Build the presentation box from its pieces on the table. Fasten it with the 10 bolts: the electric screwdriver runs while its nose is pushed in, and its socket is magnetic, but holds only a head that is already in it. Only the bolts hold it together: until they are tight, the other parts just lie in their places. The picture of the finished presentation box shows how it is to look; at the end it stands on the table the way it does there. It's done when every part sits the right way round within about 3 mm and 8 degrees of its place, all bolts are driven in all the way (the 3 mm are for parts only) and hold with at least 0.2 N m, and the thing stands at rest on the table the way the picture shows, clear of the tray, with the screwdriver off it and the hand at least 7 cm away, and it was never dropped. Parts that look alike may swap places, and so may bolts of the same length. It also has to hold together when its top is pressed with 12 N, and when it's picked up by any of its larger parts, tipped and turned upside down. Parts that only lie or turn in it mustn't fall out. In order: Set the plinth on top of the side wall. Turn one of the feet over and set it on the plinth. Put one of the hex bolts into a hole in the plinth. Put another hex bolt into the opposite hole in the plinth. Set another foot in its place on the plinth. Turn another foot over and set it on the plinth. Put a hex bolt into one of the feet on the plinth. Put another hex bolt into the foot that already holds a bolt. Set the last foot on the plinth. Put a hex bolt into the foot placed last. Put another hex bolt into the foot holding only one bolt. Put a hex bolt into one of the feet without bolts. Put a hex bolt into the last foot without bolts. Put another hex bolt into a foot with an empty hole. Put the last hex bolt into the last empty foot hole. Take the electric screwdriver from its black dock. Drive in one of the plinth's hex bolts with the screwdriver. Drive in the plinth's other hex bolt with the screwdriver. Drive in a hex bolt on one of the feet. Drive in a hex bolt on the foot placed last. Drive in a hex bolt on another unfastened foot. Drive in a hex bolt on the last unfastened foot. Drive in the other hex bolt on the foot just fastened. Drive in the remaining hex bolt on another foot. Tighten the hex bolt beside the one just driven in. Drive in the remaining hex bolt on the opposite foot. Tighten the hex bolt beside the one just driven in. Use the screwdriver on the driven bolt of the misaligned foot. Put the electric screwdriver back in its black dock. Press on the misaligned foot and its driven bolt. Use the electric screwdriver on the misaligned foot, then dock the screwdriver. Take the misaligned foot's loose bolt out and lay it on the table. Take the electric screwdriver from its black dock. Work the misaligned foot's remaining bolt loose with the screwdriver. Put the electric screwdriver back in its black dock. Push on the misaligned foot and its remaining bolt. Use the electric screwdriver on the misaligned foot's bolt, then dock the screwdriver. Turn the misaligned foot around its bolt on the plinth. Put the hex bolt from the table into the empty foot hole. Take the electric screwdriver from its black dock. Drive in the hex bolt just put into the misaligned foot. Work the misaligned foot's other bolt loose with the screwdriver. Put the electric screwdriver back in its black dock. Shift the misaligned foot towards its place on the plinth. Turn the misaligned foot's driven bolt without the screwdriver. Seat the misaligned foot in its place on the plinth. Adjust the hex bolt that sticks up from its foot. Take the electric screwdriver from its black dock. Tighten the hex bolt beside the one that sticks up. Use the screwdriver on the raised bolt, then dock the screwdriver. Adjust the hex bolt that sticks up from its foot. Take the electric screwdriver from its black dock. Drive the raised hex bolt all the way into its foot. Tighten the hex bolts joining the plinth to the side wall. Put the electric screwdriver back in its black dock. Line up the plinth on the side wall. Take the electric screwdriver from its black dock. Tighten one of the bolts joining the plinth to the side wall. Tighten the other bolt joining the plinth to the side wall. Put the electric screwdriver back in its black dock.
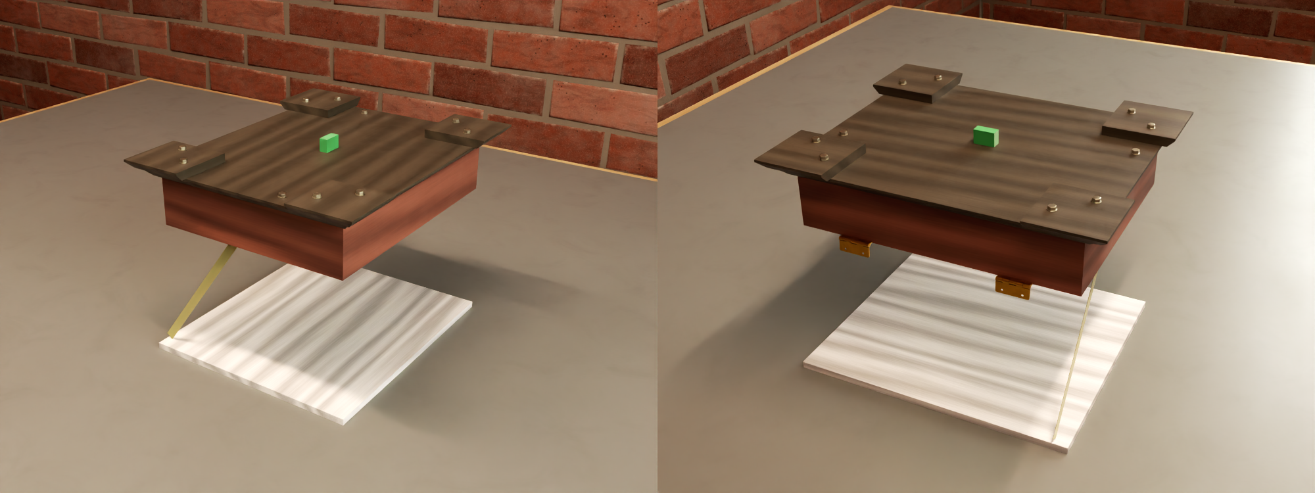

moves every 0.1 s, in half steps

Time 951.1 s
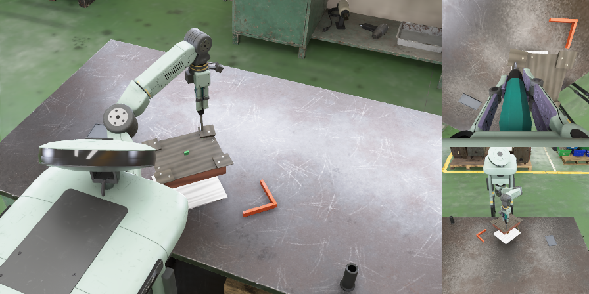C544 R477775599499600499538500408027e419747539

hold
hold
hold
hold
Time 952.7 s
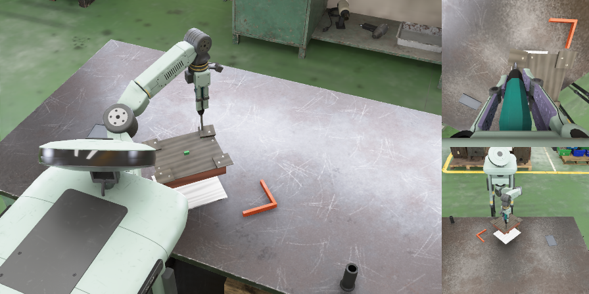C544 R477775599499600499539499408027e419747539

hold
hold
hold
hold
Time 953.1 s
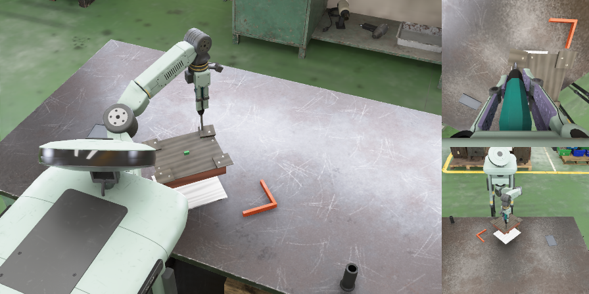C544 R477775599499600499539499408027e419747539

hold
hold
hold
hold
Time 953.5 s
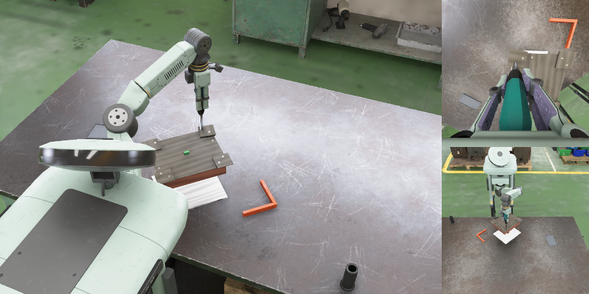C544 R477775599499600499538499408027e419747539

hold
hold
hold
hold
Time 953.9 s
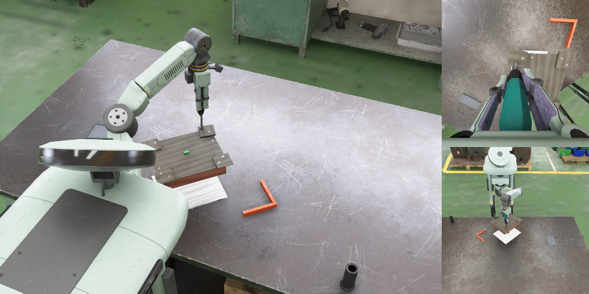C544 R476775599499600499538499408027e419747539

R500504500
R500502500500498500500
R502502500500490500500
R502502500500482500500
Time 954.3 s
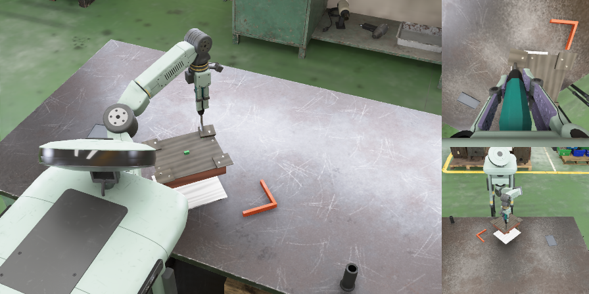C544 R477775599498600499543500410026e419746539

R502500500500478498500
R500502500500476498500
R500500500500476498500
R500500500500476498500
